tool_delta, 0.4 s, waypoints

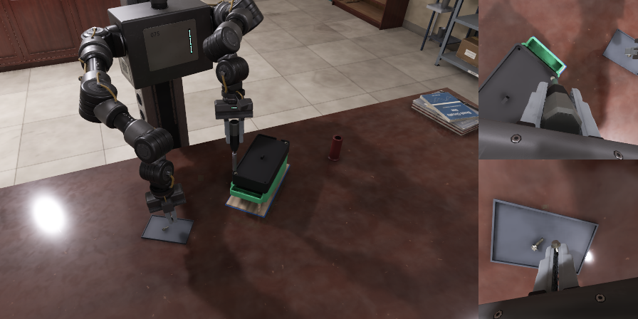R -213 874 753, 9 100 0, 95 -9 31, 4. L -15 661 892, 2 97 -25, -99 0 -10, 29. Base. Camera 922, 0 64 77, 100 0 0

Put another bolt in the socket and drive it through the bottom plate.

R533523497484491441496 L492503493500500500471 B500500500
